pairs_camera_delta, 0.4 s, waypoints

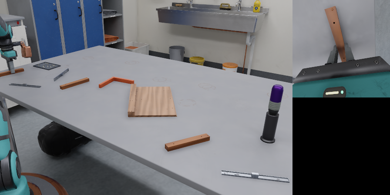R -789 -158 1619, 1 91 41, -70 -29 65, 22. Base. Camera 526, -1 -91 -41

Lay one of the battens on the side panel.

position x=+0 y=-5 z=-2 rotation rx=-0.1 ry=+0.0 rz=+0.0 grip=-10
